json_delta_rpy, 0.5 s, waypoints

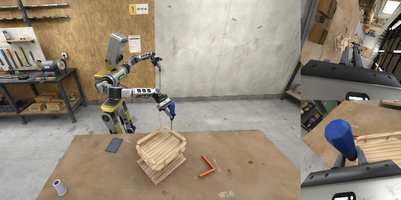R 638 -292 330, 70 -37 -61, -47 -88 0, 32. L 411 275 490, 59 -69 -42, 27 -32 91, 13. Base. Camera 739 -1111 944, -26 82 -51, 96 28 -4

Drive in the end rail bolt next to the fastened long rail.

{"right": {"position": {"x": -0.6, "y": 0.2, "z": 1.5}, "grip": 0.20}, "left": {"position": {"x": -0.5, "y": 0.2, "z": 0.2}}}
